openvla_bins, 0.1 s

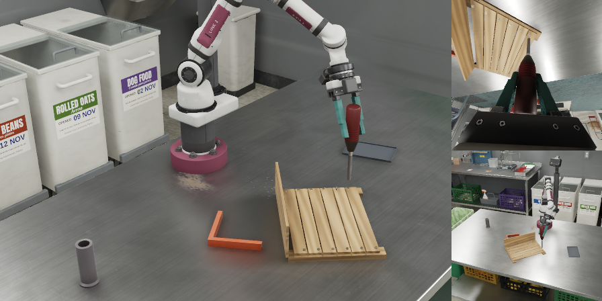R 328 -49 1738, 20 98 2, 93 -20 31, 37. Camera 952, -3 -89 -45

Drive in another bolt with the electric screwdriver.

128 131 130 128 128 128 0
